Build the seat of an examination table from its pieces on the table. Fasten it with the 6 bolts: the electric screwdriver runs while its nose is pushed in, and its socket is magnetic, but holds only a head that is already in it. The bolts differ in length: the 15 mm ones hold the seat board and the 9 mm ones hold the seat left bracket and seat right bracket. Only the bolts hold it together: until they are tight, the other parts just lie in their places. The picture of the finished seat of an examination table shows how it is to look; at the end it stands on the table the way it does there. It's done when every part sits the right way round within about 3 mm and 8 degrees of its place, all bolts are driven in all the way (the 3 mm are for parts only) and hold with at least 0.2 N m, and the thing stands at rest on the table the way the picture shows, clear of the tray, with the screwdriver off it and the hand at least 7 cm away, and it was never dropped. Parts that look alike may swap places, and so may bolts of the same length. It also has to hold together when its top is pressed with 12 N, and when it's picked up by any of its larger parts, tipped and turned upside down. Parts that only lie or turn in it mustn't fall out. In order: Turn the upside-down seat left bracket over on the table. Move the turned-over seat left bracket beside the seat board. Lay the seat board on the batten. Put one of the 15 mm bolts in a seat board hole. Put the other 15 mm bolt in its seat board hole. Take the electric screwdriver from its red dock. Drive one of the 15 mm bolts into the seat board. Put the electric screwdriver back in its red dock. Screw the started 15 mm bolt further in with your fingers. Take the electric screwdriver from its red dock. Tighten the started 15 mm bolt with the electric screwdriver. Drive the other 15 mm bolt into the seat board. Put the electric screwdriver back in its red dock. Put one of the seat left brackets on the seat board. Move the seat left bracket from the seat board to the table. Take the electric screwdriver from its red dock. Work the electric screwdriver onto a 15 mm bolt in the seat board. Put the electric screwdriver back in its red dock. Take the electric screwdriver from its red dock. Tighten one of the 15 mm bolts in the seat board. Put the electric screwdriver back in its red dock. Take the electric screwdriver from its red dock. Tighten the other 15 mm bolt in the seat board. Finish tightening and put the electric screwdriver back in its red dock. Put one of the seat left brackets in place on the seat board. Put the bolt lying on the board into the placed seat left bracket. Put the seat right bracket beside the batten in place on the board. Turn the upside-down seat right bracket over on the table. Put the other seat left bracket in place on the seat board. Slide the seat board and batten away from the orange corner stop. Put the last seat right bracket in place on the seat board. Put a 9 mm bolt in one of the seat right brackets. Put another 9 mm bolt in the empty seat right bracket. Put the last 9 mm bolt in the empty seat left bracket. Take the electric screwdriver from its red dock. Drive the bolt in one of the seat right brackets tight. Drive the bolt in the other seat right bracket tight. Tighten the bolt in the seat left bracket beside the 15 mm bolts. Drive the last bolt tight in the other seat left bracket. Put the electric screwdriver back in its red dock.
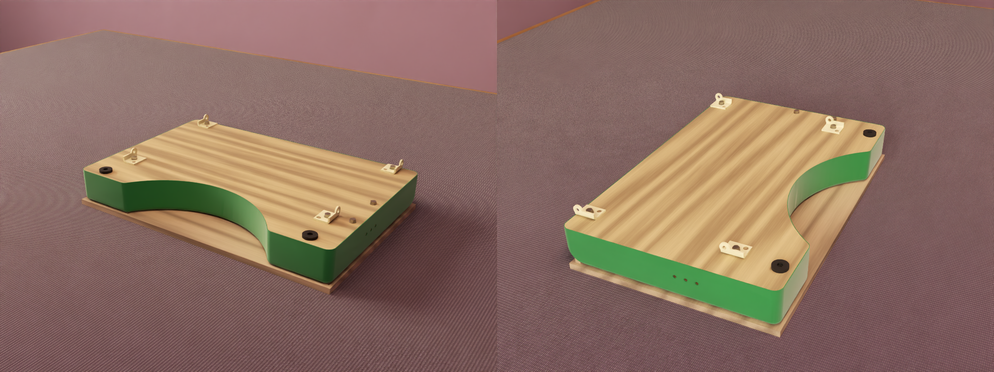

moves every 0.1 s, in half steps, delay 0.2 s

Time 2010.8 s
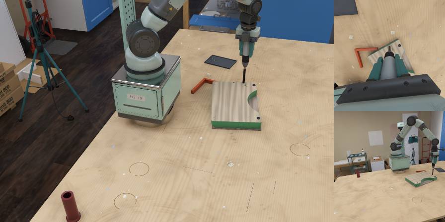C536 R577701629501600503591500458032e528585595

hold
hold
hold
hold
hold
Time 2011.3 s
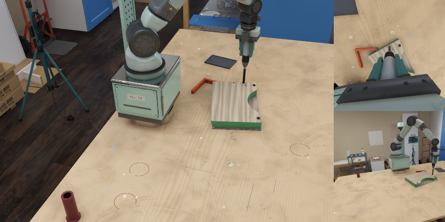C536 R577701629501600503591500458032e528585595

hold
hold
hold
hold
hold
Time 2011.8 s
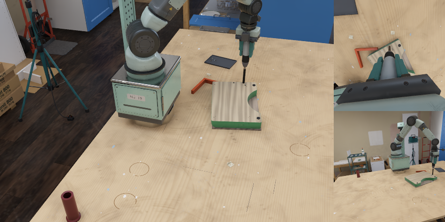C536 R577701629501600503591500458032e528585595

hold
hold
hold
hold
hold
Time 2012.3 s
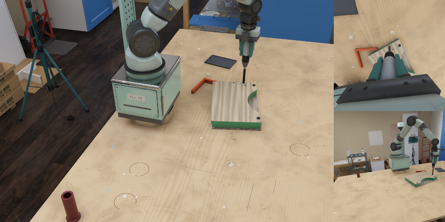C536 R577701629501600503591500458032e528585595

hold
hold
hold
hold
hold
